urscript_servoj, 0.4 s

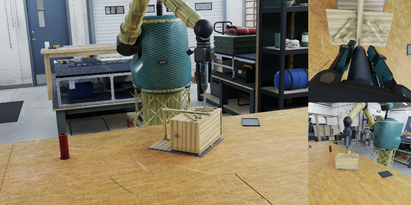R joints 135 -14 28 77 -13 -58 -8, 797 164 330, 0 0 -100, -69 72 0, 33. Torso joints 673. Base. Camera 2517 -99 626, -97 1 -22, 3 100 -5
servoj([2.3475, -0.2424, 0.4884, 1.3430, -0.2200, -1.0044, -0.1348])
rq_move(181)
set_torso([0.673])
set_base([0.000, 0.000, 0.0000])

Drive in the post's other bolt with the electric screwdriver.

servoj([2.3473, -0.2401, 0.4884, 1.3455, -0.2199, -1.0022, -0.1364])
rq_move(203)
